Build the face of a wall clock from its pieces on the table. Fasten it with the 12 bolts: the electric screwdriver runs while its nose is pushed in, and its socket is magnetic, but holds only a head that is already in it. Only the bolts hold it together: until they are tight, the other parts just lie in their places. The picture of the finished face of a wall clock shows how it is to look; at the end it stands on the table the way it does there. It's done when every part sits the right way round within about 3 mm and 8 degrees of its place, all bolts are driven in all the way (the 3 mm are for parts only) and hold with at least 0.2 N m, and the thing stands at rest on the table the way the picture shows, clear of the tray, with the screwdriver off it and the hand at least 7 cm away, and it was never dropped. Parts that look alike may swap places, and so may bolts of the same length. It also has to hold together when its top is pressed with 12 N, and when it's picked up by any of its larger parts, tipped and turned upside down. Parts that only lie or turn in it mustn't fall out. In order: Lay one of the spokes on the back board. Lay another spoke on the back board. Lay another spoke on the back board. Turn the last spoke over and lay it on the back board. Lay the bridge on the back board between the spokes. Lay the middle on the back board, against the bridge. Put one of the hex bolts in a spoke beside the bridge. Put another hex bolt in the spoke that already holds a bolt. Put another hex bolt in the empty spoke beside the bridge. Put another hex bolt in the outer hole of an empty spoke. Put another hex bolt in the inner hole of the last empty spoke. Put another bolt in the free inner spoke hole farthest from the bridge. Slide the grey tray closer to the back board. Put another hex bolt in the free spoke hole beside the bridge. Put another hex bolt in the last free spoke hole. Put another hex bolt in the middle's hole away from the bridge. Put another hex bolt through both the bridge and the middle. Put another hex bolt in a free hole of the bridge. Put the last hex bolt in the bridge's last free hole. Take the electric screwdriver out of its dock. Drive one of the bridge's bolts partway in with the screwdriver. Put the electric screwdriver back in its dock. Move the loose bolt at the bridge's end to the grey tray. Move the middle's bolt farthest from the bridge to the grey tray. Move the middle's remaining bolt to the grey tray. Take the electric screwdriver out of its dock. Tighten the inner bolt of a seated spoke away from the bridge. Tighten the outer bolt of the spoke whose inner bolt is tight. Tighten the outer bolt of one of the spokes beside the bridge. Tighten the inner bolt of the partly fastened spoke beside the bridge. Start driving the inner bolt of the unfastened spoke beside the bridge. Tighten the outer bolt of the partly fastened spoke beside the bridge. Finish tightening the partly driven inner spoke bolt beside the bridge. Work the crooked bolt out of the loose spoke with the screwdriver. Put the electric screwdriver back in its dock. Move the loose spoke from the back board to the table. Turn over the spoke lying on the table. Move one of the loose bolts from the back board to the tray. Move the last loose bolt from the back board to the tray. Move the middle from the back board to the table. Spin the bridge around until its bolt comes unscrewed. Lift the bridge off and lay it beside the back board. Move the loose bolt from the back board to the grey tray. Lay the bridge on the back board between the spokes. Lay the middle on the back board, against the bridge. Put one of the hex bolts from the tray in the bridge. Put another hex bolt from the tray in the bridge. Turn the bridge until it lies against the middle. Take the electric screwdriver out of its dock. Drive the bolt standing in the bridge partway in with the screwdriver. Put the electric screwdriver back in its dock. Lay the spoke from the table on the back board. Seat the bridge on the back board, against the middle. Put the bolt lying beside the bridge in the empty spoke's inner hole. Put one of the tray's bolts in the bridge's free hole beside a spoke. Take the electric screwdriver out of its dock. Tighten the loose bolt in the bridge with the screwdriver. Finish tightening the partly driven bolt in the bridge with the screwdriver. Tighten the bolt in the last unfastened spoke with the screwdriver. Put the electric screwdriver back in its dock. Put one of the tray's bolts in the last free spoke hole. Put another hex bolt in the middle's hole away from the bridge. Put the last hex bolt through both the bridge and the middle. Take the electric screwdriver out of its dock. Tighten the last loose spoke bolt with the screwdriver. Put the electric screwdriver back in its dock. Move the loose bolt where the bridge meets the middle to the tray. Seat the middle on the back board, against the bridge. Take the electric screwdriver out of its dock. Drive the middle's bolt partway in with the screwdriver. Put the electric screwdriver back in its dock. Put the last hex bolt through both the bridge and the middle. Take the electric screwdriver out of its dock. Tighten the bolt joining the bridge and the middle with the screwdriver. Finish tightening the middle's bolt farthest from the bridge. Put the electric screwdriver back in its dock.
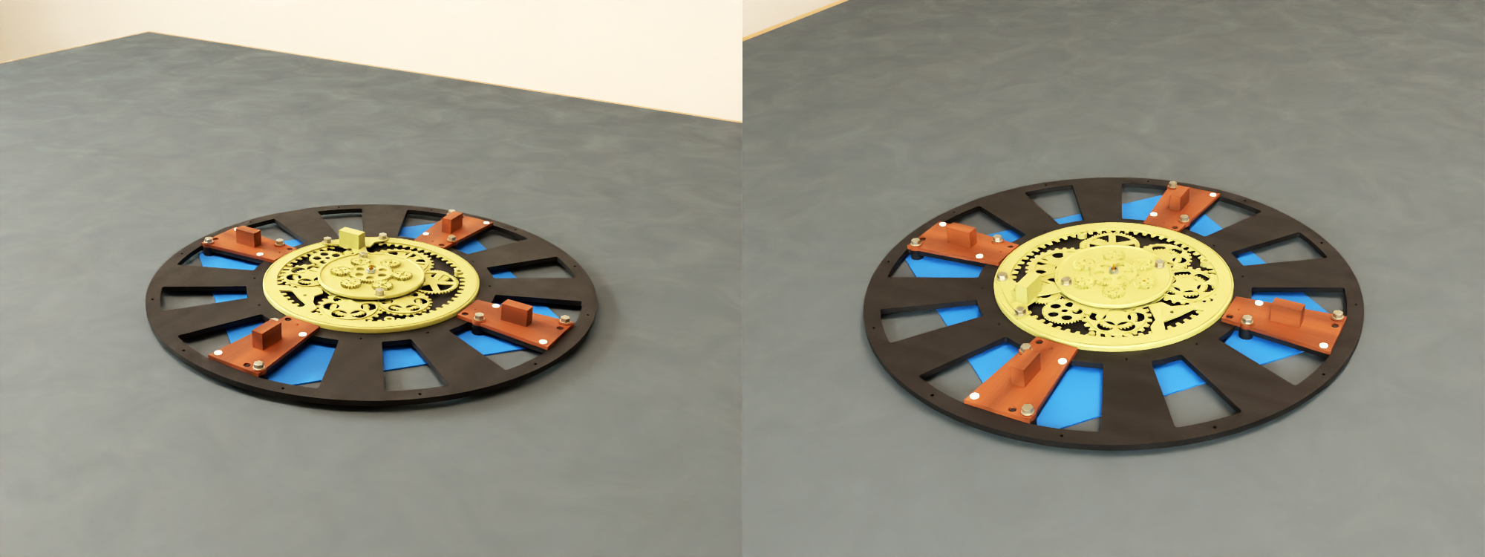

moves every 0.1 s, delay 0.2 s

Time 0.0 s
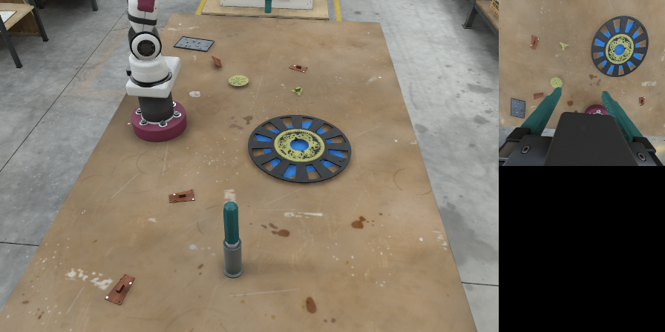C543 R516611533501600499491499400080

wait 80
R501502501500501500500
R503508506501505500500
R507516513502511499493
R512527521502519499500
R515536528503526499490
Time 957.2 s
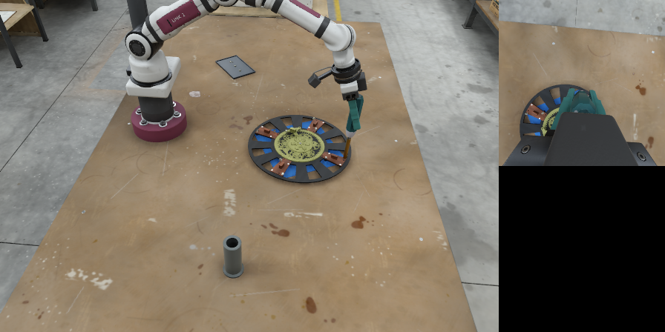C543 R575663467534594495489499401028

R500504500
hold
hold
hold
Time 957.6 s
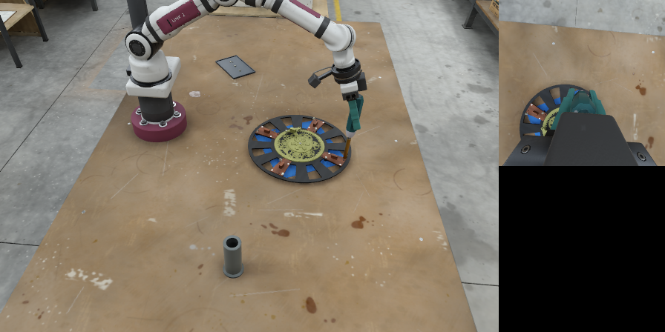C543 R575663467534594495489499401028

hold
hold
hold
hold
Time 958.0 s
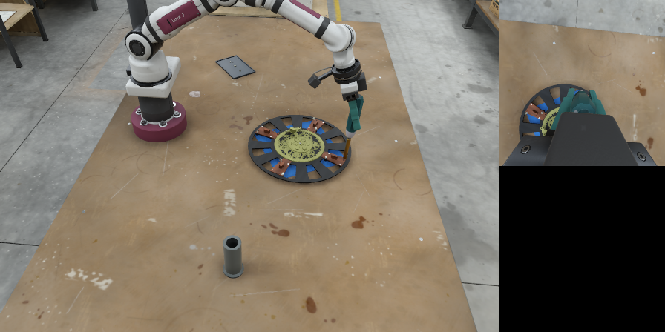C543 R575664467534594496490499401028

hold
hold
hold
hold
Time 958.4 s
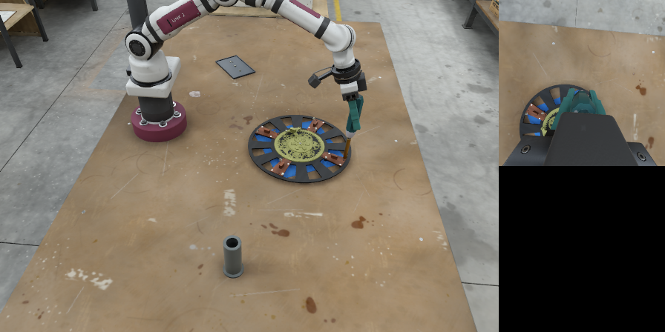C543 R575664467534594495489499401028

hold
hold
hold
hold
hold
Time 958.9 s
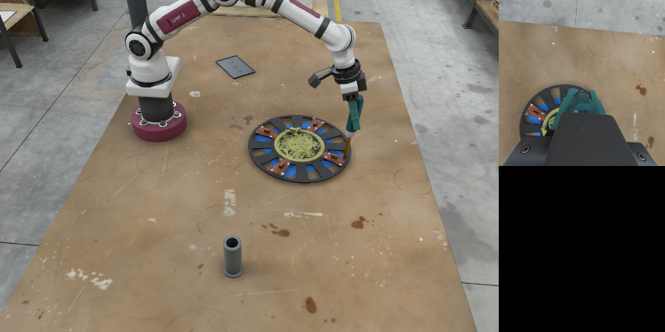C543 R575664467534594495489499401028

hold
hold
hold
hold
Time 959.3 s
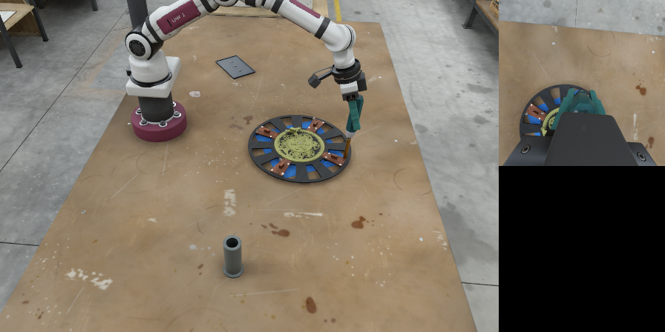C543 R575664467534594495489499401028

hold
hold
R500503499500500499500
R498501496503500497500
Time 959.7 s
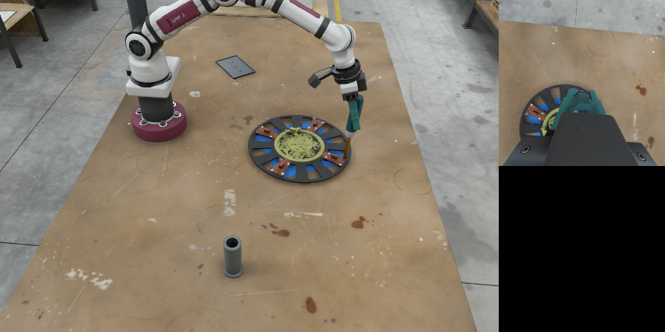C543 R575664467534594495489499401028

R495500492507500495500
R492500488510500492500
R490500485513500490500
R488503484514500490500
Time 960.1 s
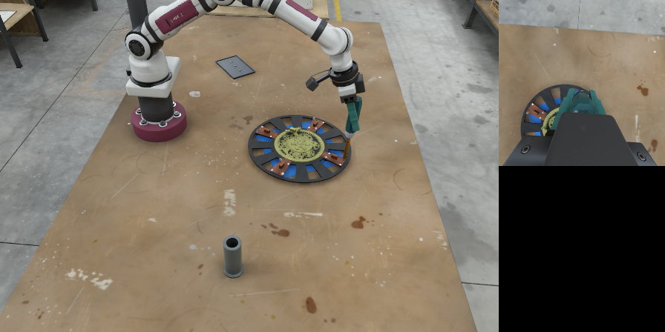C543 R574663465536593499489503401028

R487505483514501490500
R488506485513501491500
R490505488510500494500
R494503492506500497500
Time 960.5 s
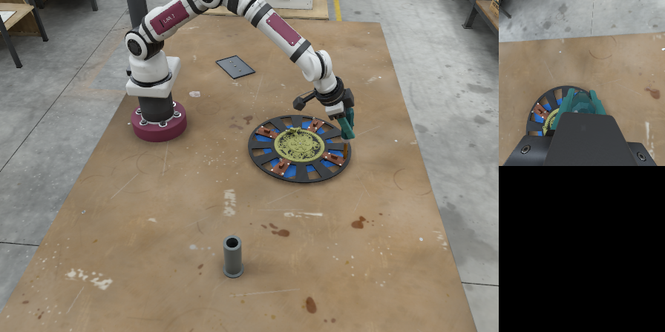C543 R569664458552583519492527404028

R497499495
R500493500497500503500
R502487504494499505500
R502488510493497503500
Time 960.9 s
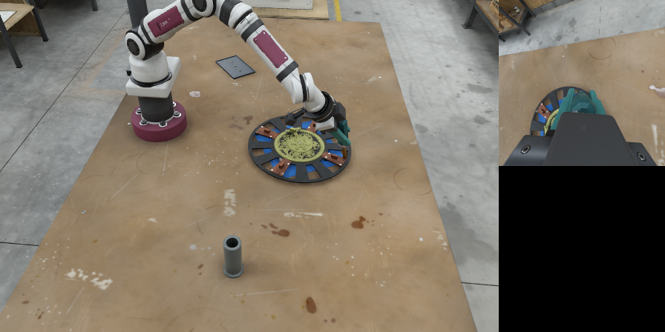C543 R567665454558577528494538408028

R500493517494494501500
R498495529493488500500
R496494541491482500500
R495493549490478500500
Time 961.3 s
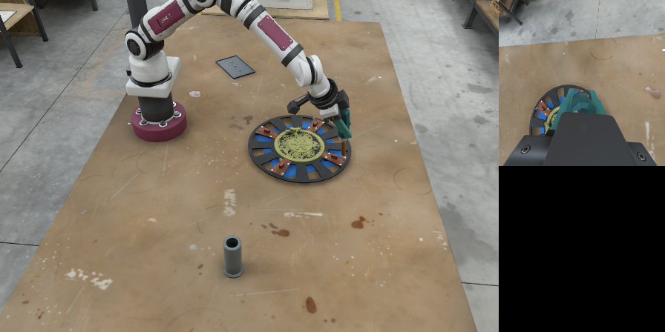C543 R567661458553582523496529404028

R494493552490477500500
R494494553490476501500
R494495554490475502500
R494496554491474503500
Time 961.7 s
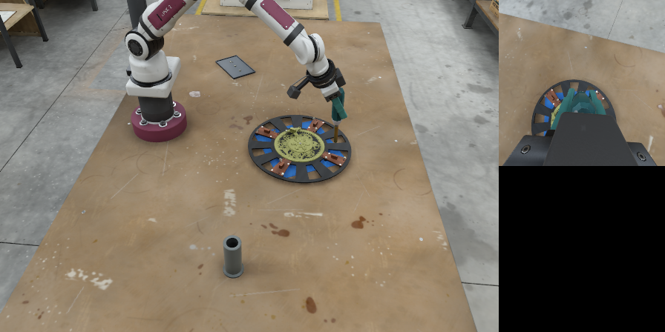C543 R565659477547585525524515404028

R494498553491474503500
R494499551492475503500
R493501549493476503500
R494501540495480503500
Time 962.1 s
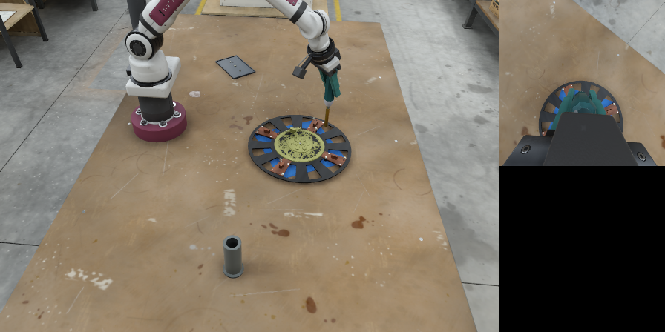C543 R563657500534590526557503418028

R495501529496485503500
R497500516498492502500
hold
hold
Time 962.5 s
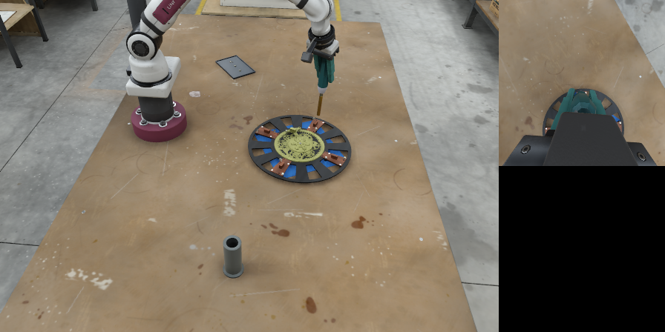C543 R560658516523594526578499437028

hold
hold
hold
hold
hold
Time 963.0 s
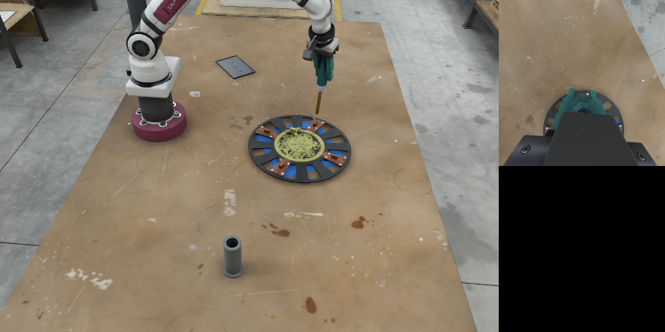C543 R560658518522594526579499439028

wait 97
R498499498501500498500
R492498495504500495500
R488498492506499492500
R485500489507499491500
R485502489506500491500
R487503491505500493500
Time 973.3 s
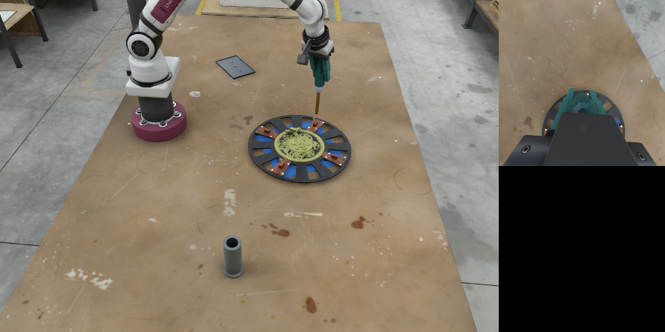C543 R557658516528591531579497439028

R491504493504500495500
R495504496
R498502498
R499501500
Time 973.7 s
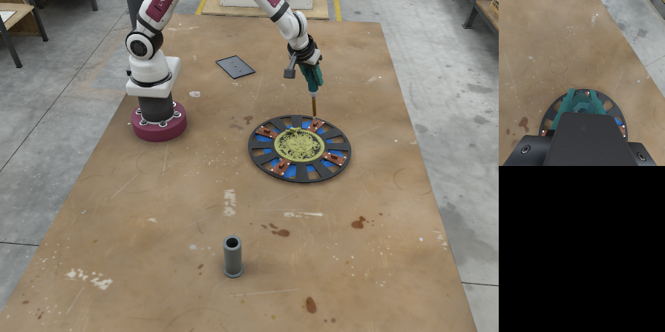C543 R552659512538584539579493439028

hold
hold
hold
hold
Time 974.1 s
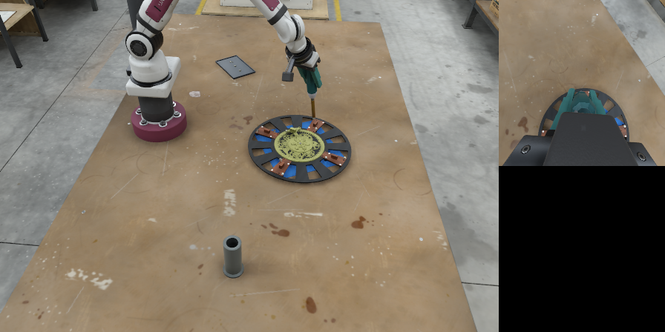C543 R551660512538584539579493439028

hold
hold
hold
hold
R501499499499500501500
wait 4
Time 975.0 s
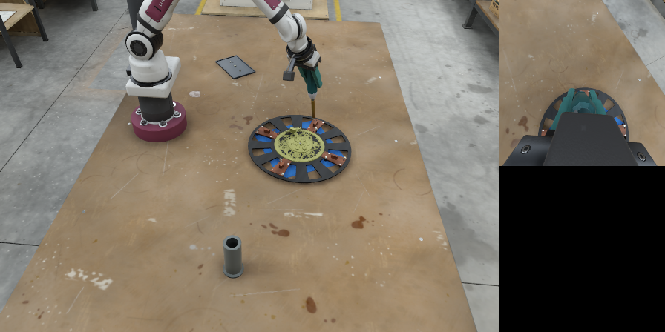C543 R552660511537585538579493439028

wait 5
R500499501
R500499501500501500500
hold
hold
hold
hold
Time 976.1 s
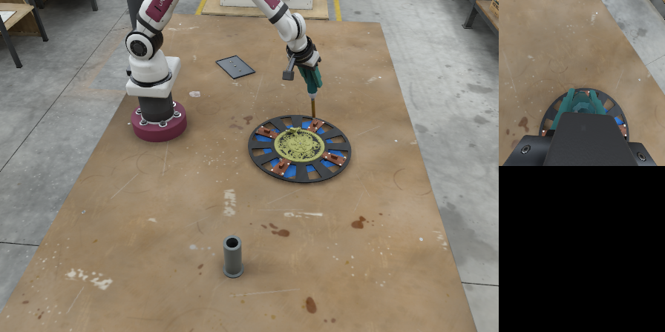C543 R552660512537585538578493438028

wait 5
R500500500
R500502501
R500503501
R500502500
R500502500
R501502500
R500503500
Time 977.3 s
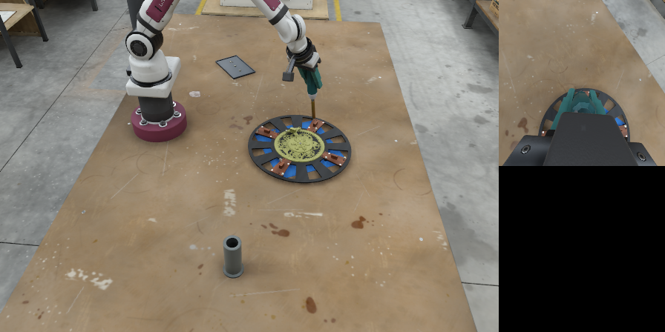C543 R552661512537585538578493438028

R500504500
R500499500
hold
hold
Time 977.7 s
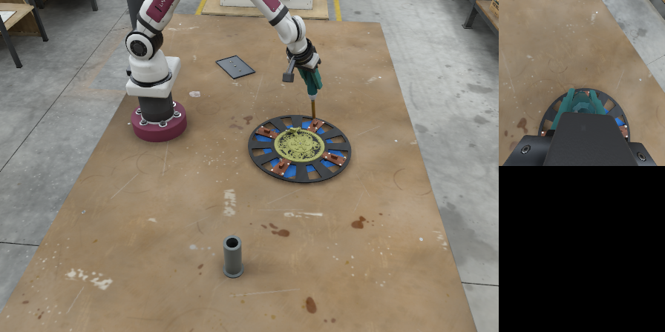C543 R552662512537584538578493438028

hold
hold
hold
hold
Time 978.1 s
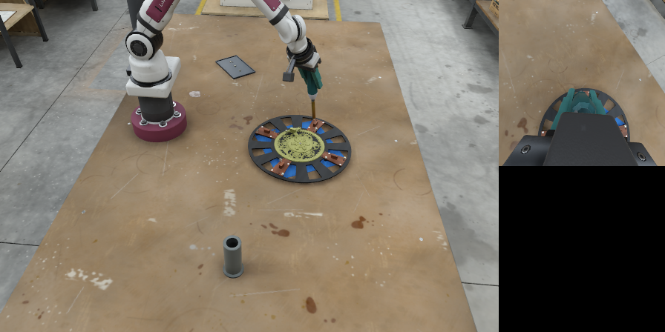C543 R552661512537585538578493438028

hold
hold
hold
R500501500
